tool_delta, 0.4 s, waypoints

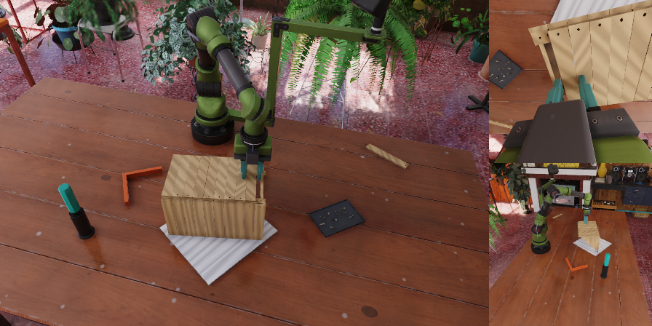R 37 701 680, 0 100 0, -100 0 6, 31. Camera 887, 2 70 72, 100 -2 0

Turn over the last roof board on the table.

R500500490500500500510
